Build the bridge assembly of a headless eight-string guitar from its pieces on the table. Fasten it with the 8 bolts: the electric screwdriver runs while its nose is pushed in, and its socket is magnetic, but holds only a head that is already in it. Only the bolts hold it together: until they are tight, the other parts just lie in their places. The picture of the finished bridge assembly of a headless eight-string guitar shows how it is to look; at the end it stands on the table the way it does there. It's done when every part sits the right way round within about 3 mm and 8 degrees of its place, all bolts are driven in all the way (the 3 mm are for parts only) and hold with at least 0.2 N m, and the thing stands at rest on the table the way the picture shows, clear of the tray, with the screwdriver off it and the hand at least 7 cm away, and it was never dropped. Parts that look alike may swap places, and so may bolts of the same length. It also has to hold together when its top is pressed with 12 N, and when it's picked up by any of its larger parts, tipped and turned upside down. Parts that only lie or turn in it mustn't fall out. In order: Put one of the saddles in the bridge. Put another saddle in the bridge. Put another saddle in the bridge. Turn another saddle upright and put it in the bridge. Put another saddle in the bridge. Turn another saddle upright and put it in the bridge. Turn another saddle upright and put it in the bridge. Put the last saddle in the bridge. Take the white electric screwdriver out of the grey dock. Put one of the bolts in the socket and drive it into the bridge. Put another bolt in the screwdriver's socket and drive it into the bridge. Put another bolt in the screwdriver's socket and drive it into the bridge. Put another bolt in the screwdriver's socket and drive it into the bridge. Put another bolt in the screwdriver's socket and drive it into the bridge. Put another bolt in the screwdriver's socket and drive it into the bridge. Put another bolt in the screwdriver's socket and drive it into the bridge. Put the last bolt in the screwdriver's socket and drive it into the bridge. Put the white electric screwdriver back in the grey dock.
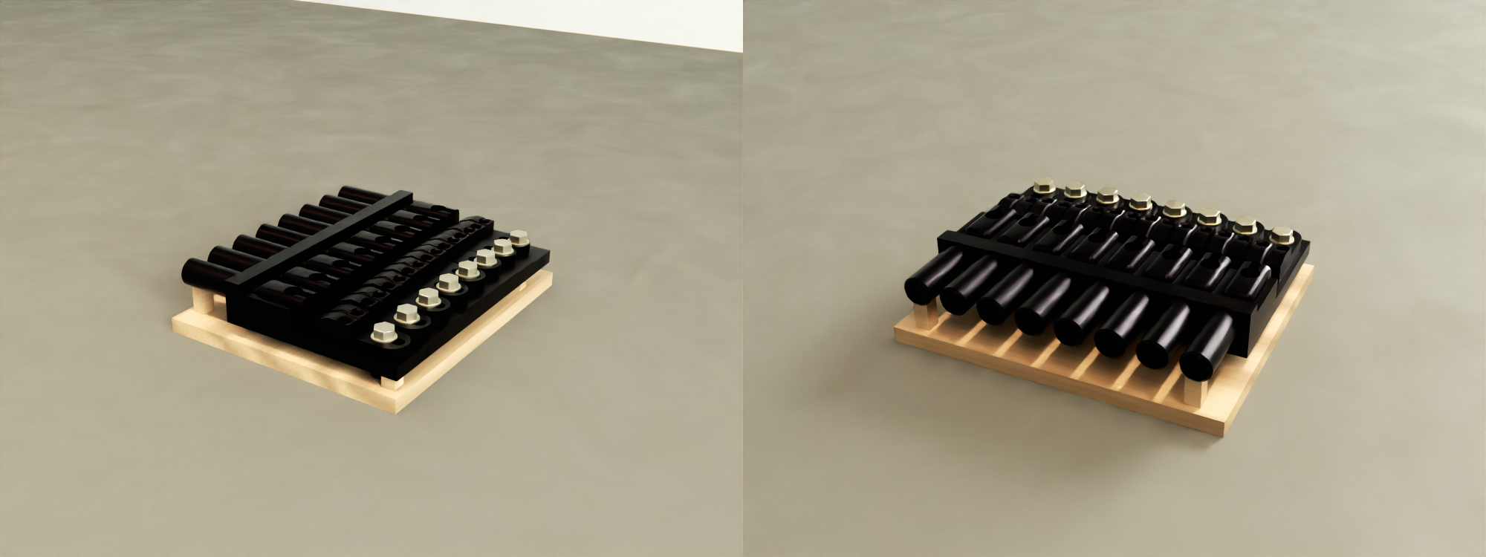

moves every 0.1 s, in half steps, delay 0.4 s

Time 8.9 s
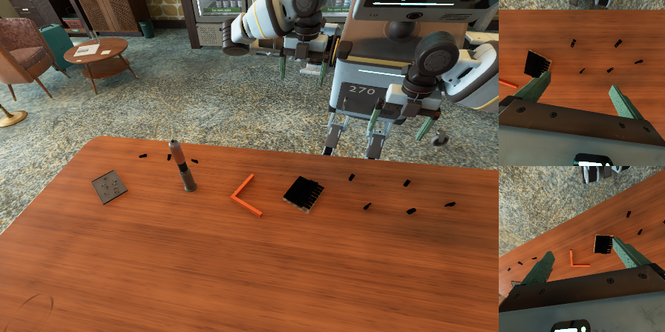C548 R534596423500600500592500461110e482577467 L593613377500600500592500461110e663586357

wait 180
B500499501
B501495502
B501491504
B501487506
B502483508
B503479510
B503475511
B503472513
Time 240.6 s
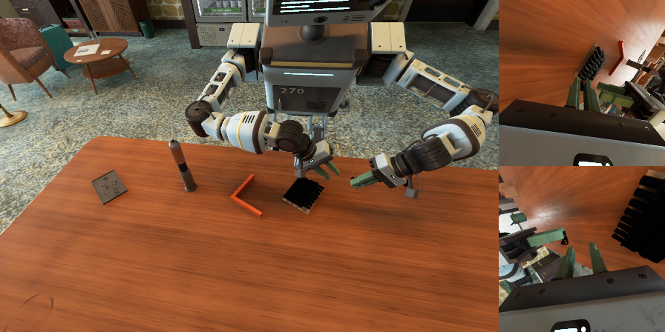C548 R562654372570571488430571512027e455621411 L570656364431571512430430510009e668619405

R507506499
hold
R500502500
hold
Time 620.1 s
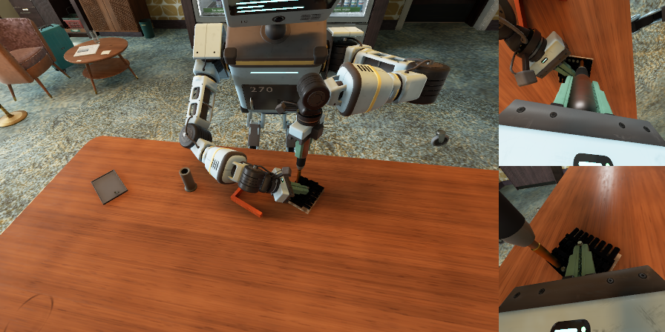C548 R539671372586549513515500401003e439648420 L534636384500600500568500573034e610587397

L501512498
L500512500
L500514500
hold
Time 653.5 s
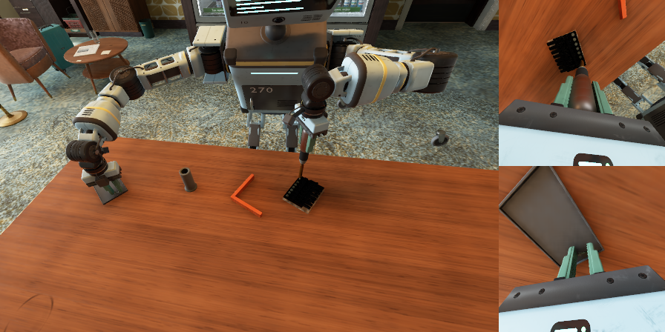C548 R360679382500600500593500536021e378607455 L536632386499600500465500594034e612580400

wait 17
R500500500500500500491
L500500500
hold
L500502500
R500500500500500500493 L502502501
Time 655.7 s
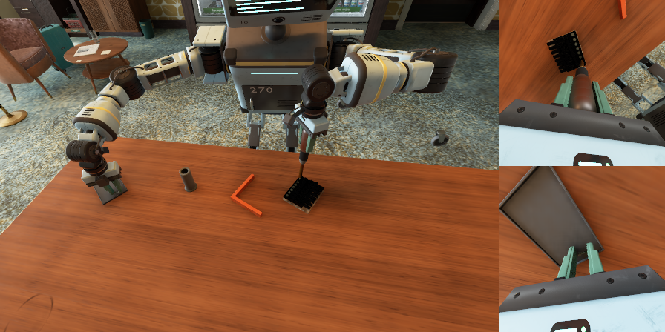C548 R360679382500600500593500536021e378607455 L536632386499600500465500594034e612580400

R500500500500500500504 L502502501
L500500500500502500500
R500492500 L500500500500514500500
R499482502 L501498503500528500500
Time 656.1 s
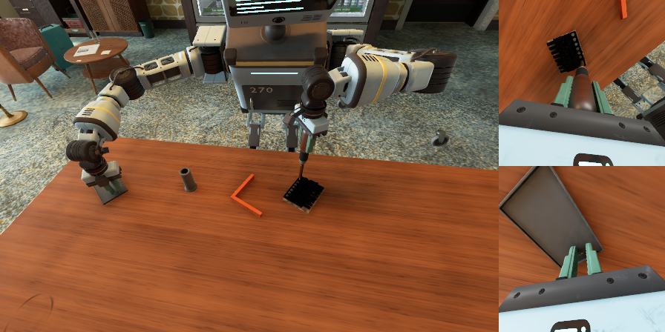C548 R360679382500600500593500536017e378607455 L536633386499600500465500594034e612581399

R495482511 L501498503500536500500
R488490521 L497498501500538500500
R488502516 L498500499500538500500e496498498
R495512506 L499500497500536500500
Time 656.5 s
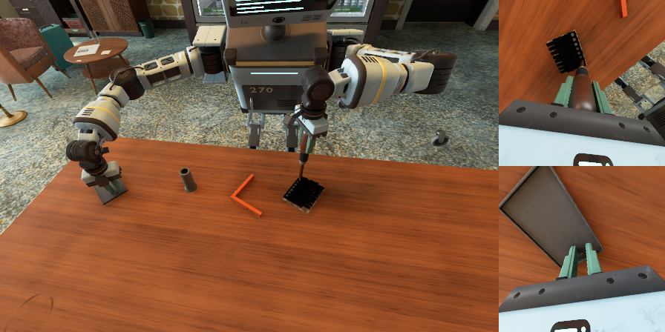C548 R360679382500600500593500536017e378607455 L536633386499600500469500595034e613581399

R499516502 L501500498500536500500
R501516503500500500515 L502500501500536500500
R500506500500500500504 L502502501500538500500
L500502500501536498500
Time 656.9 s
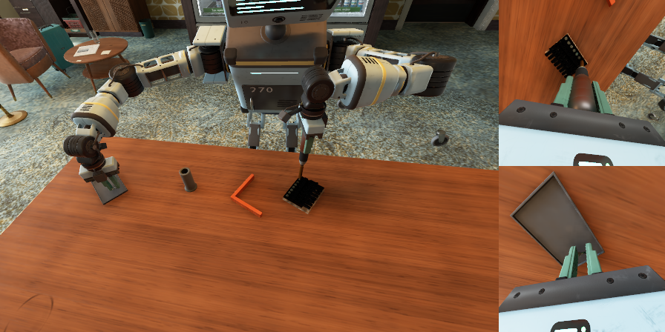C548 R358677385500600500593500536017e376605458 L536633386499600500496500600034e612582399

L500502500501524498500
hold
R500490500
R500478500500498500500
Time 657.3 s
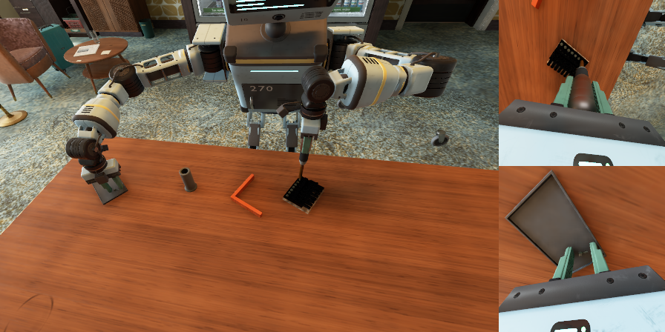C548 R358679385500600500593500536021e377606458 L536633386499600500527500596034e612583399

R500478500500478500500
R501486498500452500493
R503494499500432500500
R505496498500422500500
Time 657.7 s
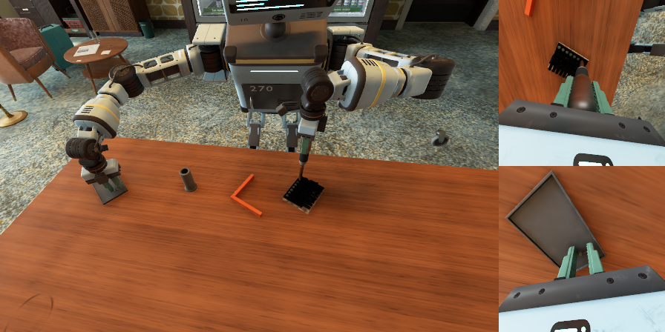C548 R358678385500600500593500536021e377605458 L536634386500600501534499594034e612584398

R505498498500418500500
R507500499500416500500
R506502501500418500500
R504502500500418500500
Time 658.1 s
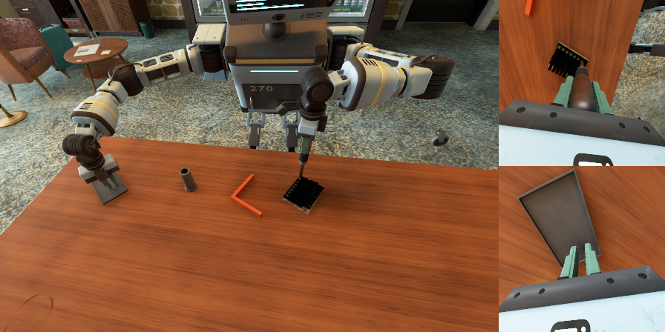C548 R358675385500600500573500568014e376605459 L536634386500600501534499594034e612584399

R503502499500420500500
R505504498500424500500
R503506499500440500500
R503506499500456500500
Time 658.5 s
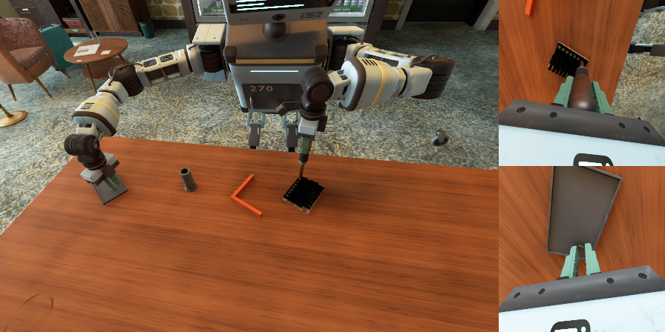C548 R360675385500600500521500598014e376605459 L536634386500600501533499594034e612584399

R500510500500476500500
R500514500
R500514500
R500510500
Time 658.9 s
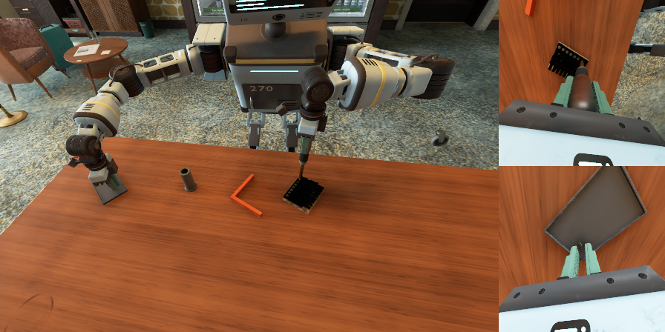C548 R361676385500600500471500596014e377606459 L536634386500600501533499594034e612584399

hold
hold
R500500500
hold
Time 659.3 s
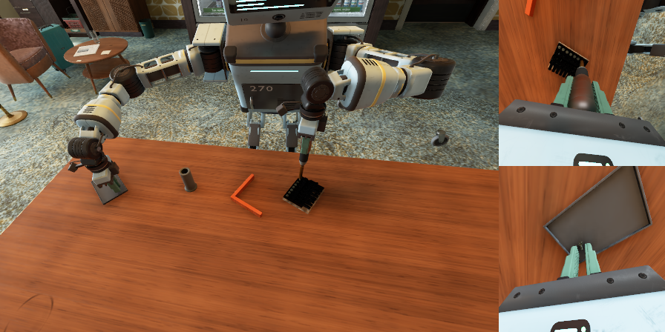C548 R361679385500600500464500593014e377607458 L536634386500600501533499594034e612584399

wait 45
R502500501500504500500 L500500500
R504500502498510499500 L500504500
R502500501498510499500 L500508500
R500500500500504500486 L500508500
L500508500
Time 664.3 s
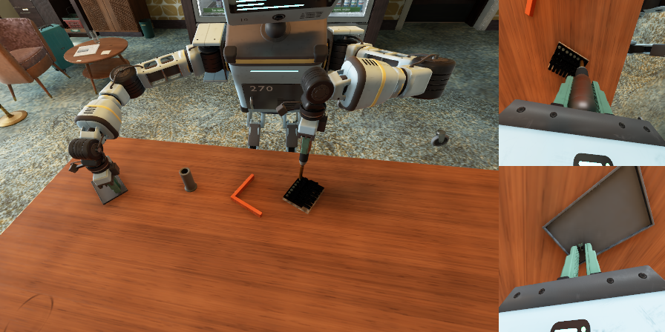C548 R361679385500600500465500594014e377607458 L536634386500600501533500594034e612584398

L500510500
L500512500
L500512500
hold
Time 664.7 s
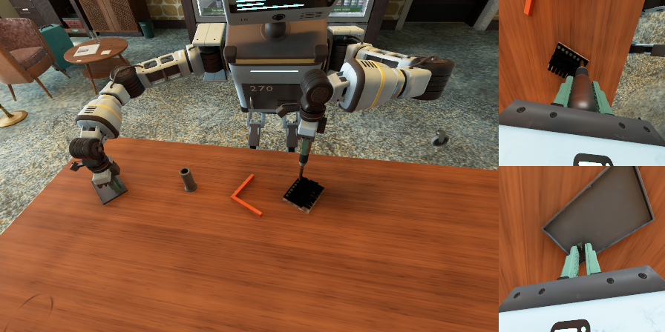C548 R361679385500600499470501595005e377607459 L536635386500600501533500594034e612585398

L501510498
R503496499
R503488499 L502510501
R504468500
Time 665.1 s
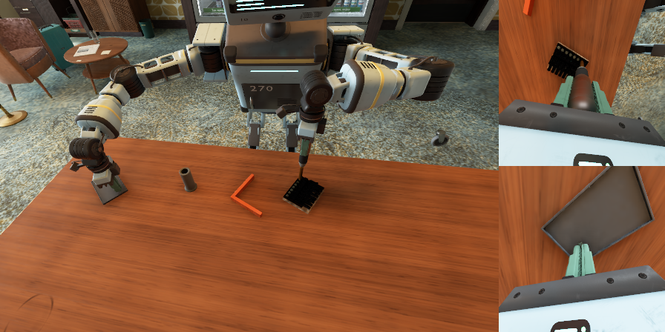C548 R361679385500600499470501595003e377607459 L536636386500600501533499594034e612585398

R510450498501498498500
R530436497500490496500
R559430493502480492500 L500510500
R580434492501468489500
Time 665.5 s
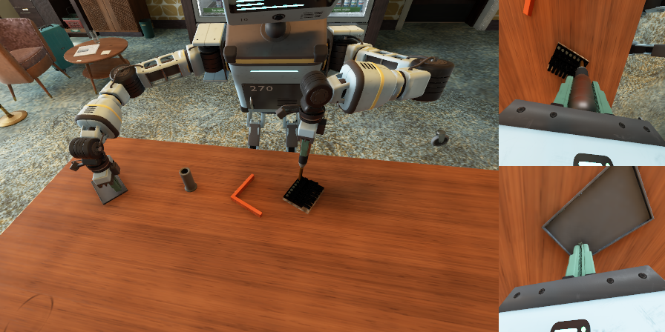C548 R361678385500600500470500595003e376606459 L536636386500600500533500594034e612585398

R592446493501456485500
R597456493498448481500 L502510501
R599462492497444479500
R599464492495444478500e505490485
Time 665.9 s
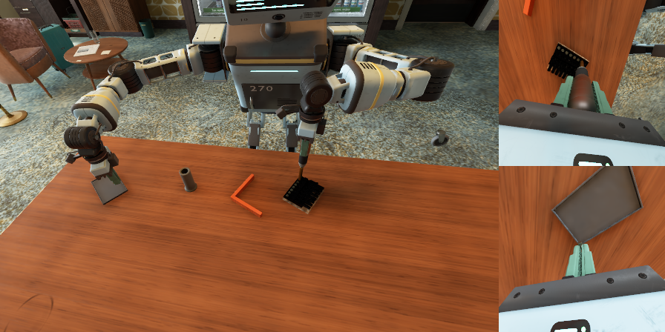C548 R368666384503600500463501593003e376603461 L536636386500600500533500594034e612585398

R600464491492444476500 L500510500
R599466492489444477500
R601468493487444476500
R601472493485444477500 L502510501
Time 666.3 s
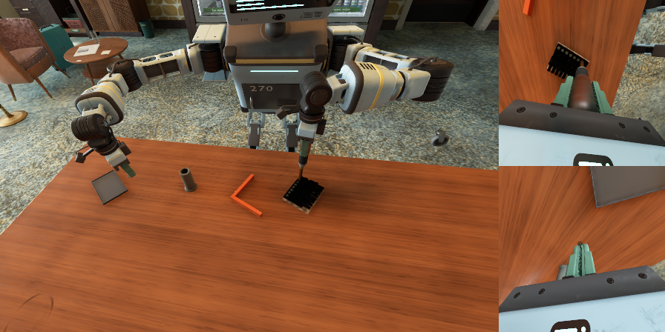C548 R391654383517599502429511570003e376601458 L536637386500600500533500594034e612586398

R602478492485446477500
R605484491483448476500 L500510500
R606490492478448476500e515506469 L500510500
R604498492476448475500
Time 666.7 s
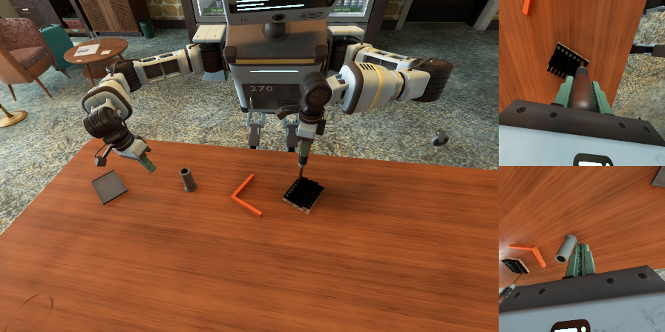C548 R413647382532595504410529533003e378601454 L536637386500600500533500594034e612586398

R605502491475450474500 L502510501
R603510490474452476500
R603514490472452475500
R601518489470454474500 L500510500
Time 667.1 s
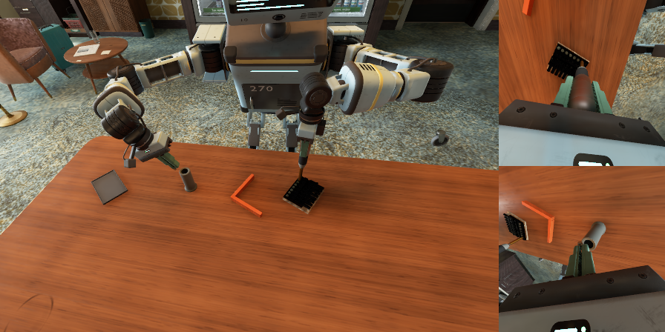C548 R432644380544589506410544497003e381602449 L536637386500600501533500594034e612586398

R598522490467456475500
R598524490466456474500e532534467
R600524491464458474500
R600524491462460473500
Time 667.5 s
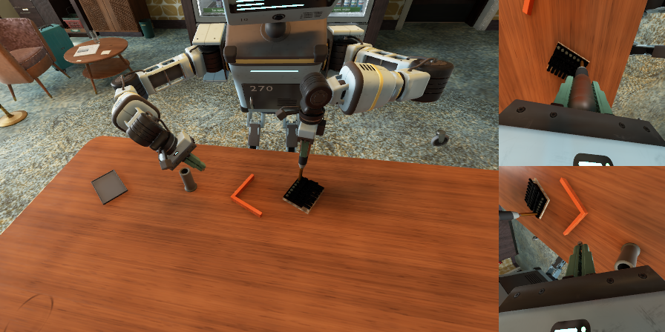C548 R457646379559580509432555452003e387610439 L536637386500600500533500594034e612586398

R600526491461460475500
R598524490459462474500
R597524492458464473500
R597524492459468475500
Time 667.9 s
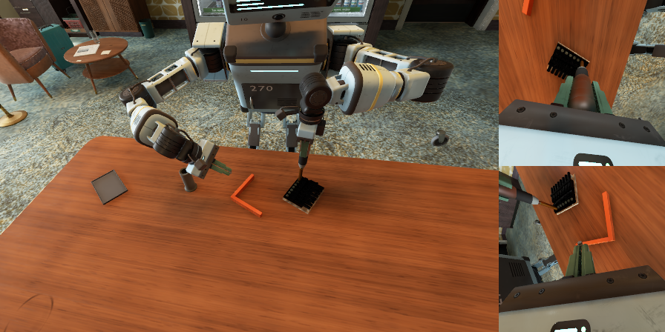C548 R479651377570571510463549421003e395618432 L536637386500600500533500594034e612586398

R598526490460470476500
R601526489466476479500e567540472
R601528489474484485500
R601530493482490491500
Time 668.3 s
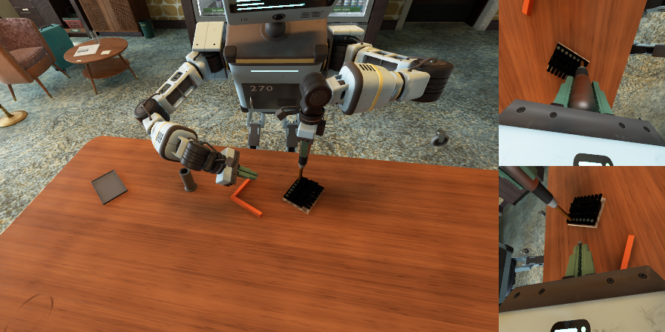C548 R500656375580559512496526403003e407629426 L536637386500600500533500594034e612586398

R600530495491496496500
R585530499
R567528504
R545526504
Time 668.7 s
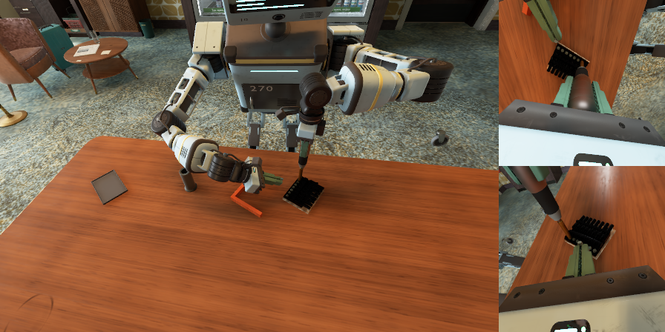C548 R522662373585551513514502401003e422637420 L536637386500600500533500594034e612586398

R528526502
R513520500
R504514500
R500510500
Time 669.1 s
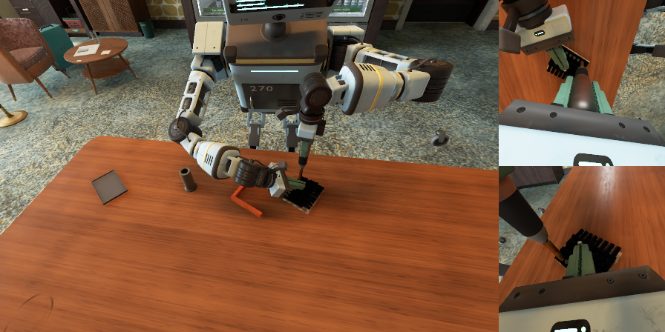C548 R539668374586550513515500401003e434640417 L536637386500600500533500594034e612586398

hold
hold
hold
hold
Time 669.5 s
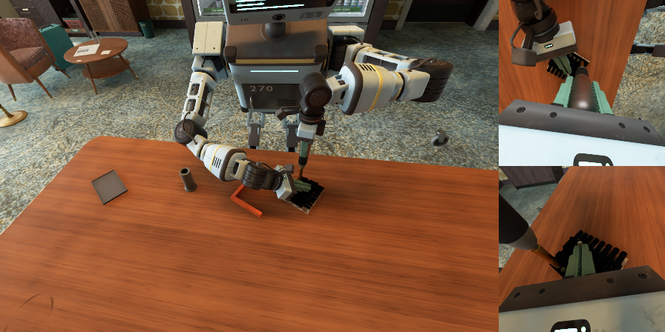C548 R542671374586550513515500401003e436642417 L536637386500600500533500594034e612586398

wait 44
L503506499
L502500501
L502482501
L502464501
R500498500501498498500 L504436497
R500486500502498496500 L503414493
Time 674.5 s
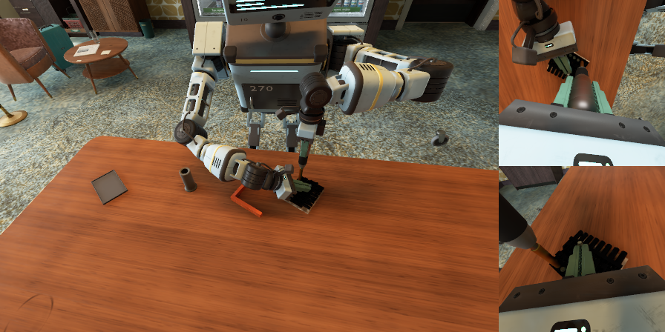C548 R542671374586549512515500401003e436642417 L536637386500600500533500594034e612586398

R502472501505490480500 L511414481e501458512
R505462503508482460500 L521424466
R505466503509482458500 L529454454
R504472500507486468500 L532486453
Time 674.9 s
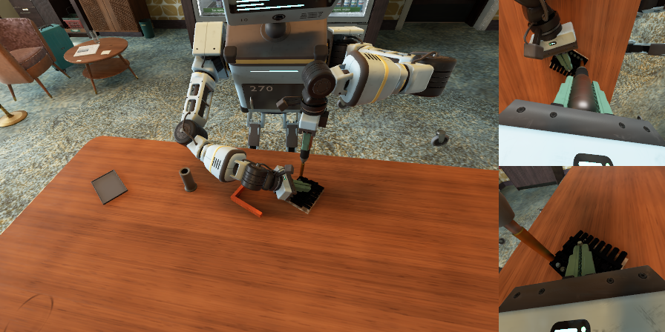C548 R542670374587548514515500401003e436642417 L536625386500600501533499594034e612580399

R502484501502492481500 L525508463
L516512477
L508512488
L503510495
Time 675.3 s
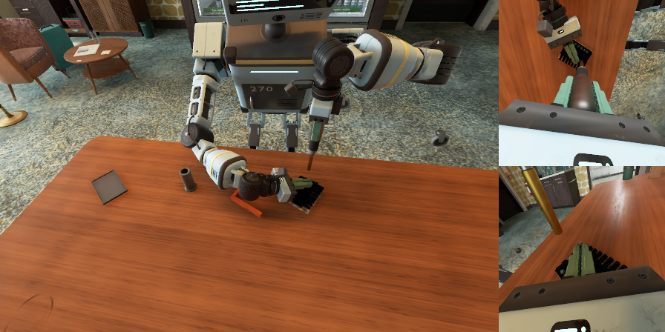C548 R543663374594523526527500404003e442648420 L542615377500600501534499594034e614577401

R500502500 L500506500
hold
hold
R500500500 L500498500
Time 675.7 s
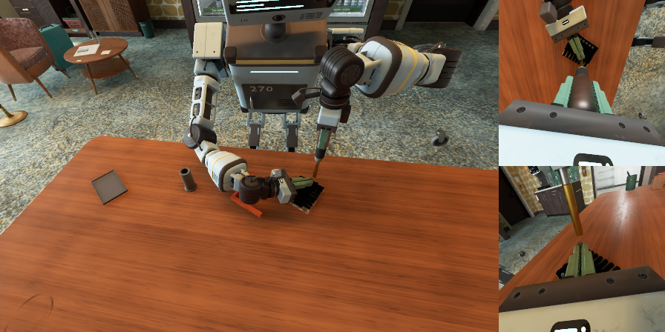C548 R543662374594520528528499404003e443648420 L544617374500600501533500594034e615579401

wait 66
L497500501
L495502502
L492504503
L492502503
R500498500 L495502502
L497502501
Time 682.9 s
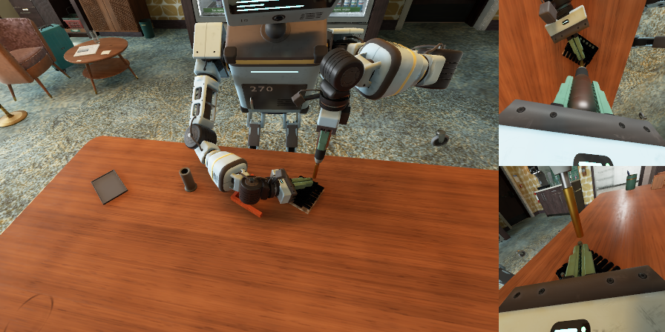C548 R543662374594520528528499404003e443648420 L544618374500600501533500594034e614579401

L498502499
hold
L500502500
L500502500499502502500
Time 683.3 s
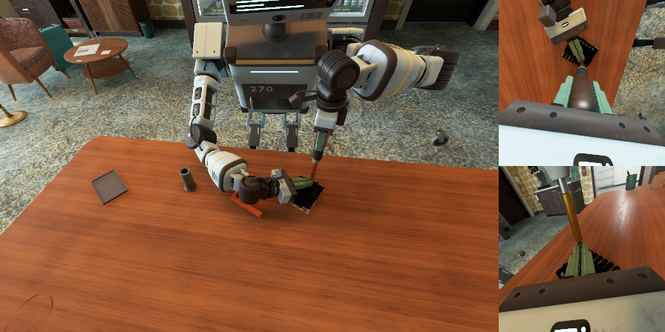C548 R543662374594520528528500404003e443648420 L543619374500600501534499594034e614579400

L500502500500516500500
L500500500500530500500
L499500502500536500500e502500501
L500498500500536500500
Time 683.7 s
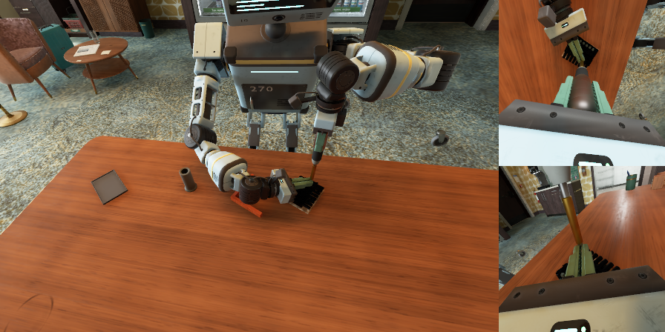C548 R543662374594520528528500404003e443648420 L542620374500600500534500594034e614580400

L500498500500538500500
L500498500500538500500
L500498500500538500500
L500498500500536500500
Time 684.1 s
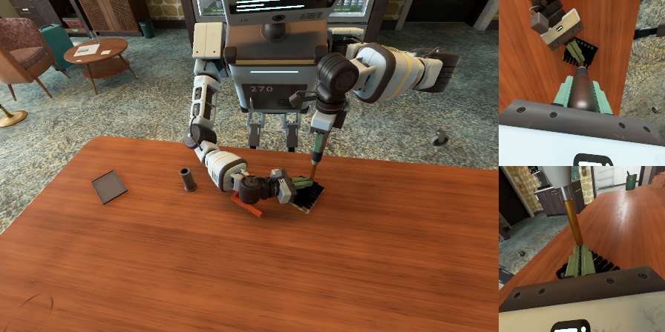C548 R543662374594520527528500404003e443648420 L542620374500600500553500585034e614580400

L500498500500536500500
L500500500500536500500
L500500500500538500500e502498501
L500498500500538500500
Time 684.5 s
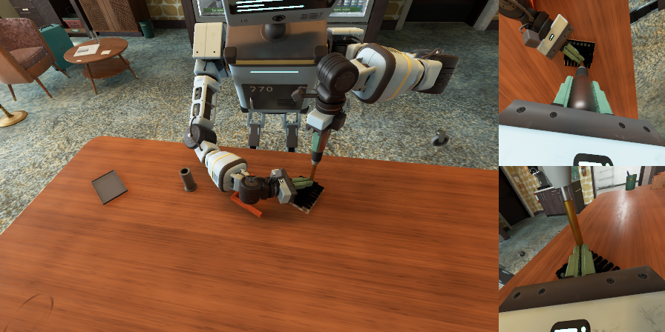C548 R543662374594520527528500404003e443648420 L542620374500600501574500567034e614582400

L500498500500536500500
L500500500500536500500
L500498500500538500500
L500498500500536500500
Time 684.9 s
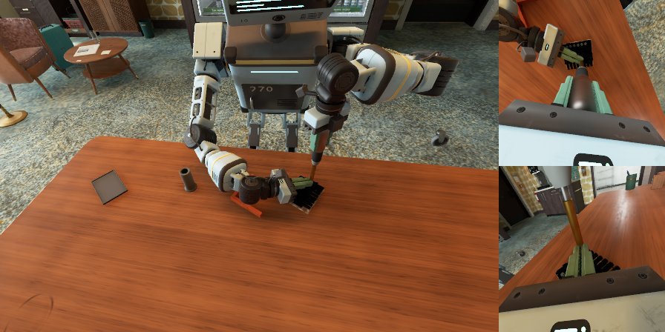C548 R543662374594520527528499404003e443648420 L542620374500600501590500544034e613582399

L499498502500522500500
hold
L500496500
hold
